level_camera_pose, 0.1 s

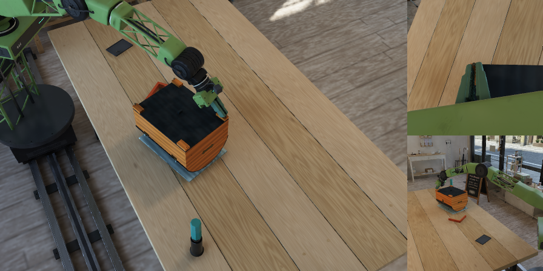R 72 1158 1041, 55 77 -32, -52 1 -85, 6. Base. Camera 1368, -1 77 63, 100 1 0
R518790510555577468448501415006 B500500500

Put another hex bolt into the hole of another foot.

R518790510555577467448501415020
